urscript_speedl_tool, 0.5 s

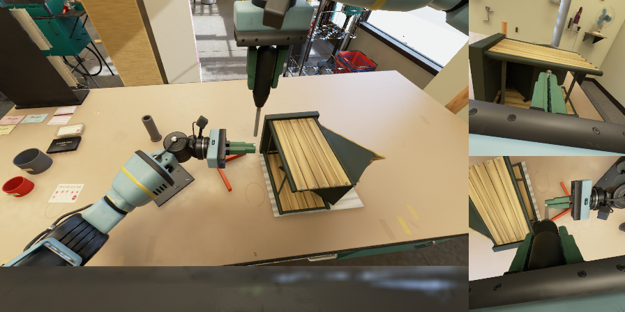R 56 192 339, 0 100 1, -99 0 -11, 36. L 48 395 336, 100 0 -1, -1 0 -100, 2. Base. Head 0 52. Camera 570, 0 79 62, 100 0 0

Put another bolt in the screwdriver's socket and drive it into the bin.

speedl(in_tool([0.000, 0.000, 0.000, 0.00, 0.00, 0.00]), a=5) # right
rq_move(195) # right
speedl(in_tool([0.059, -0.007, -0.001, 0.00, 0.00, 0.00]), a=5) # left
rq_move(244) # left
set_base([0.000, 0.000, 0.000])
set_head([0.00, 0.00])
